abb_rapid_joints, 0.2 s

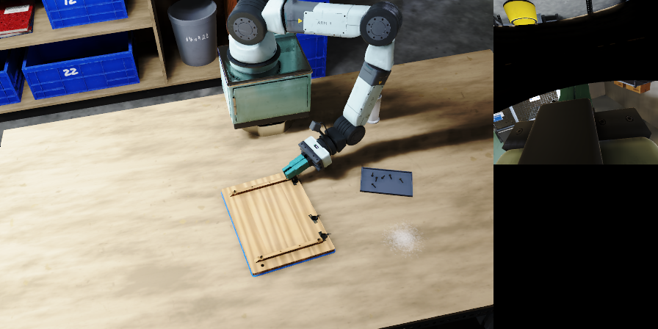R joints -61 79 -16 115 -53 53 2, 306 2 42, 31 -91 -28, 95 32 0, 6. Camera 1352 -247 1173, -70 9 -71, 18 98 -6
MoveAbsJ [-61.1,78.8,-15.7,115.4,-53.3,53.2,1.7], vmax, fine, tool0;
g_MoveTo 6.2;

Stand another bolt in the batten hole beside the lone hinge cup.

MoveAbsJ [-61.1,79.0,-15.7,115.3,-53.3,53.2,1.8], vmax, fine, tool0;
g_MoveTo 0.2;
